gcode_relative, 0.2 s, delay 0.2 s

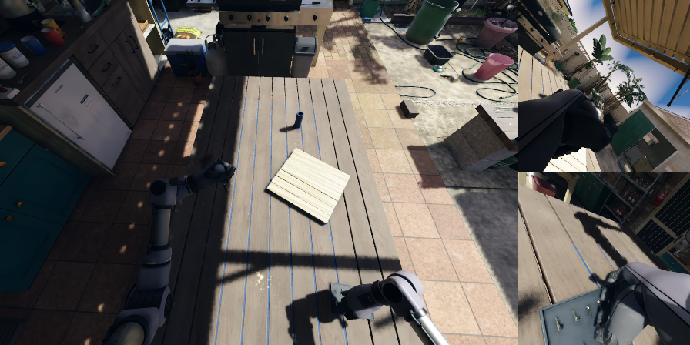R 147 -335 774, 0 1 -100, -47 88 1, 6, tips 15 31 108, 22 61 110, 5 44 74, -11 40 66, -27 38 60. L 517 71 1067, -34 -93 9, -94 34 -9, 0, tips 36 -60 104, 21 -35 72, 5 -34 71, -10 -30 65, -26 -31 59. Base. Head 0 60. Camera 227 0 1595, 50 0 -87, 0 -100 0

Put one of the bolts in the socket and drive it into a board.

T1 G91 G1 X-1.3 Y4.7 Z-4.1 A0.0 B0.0 C-2.5 S5.6
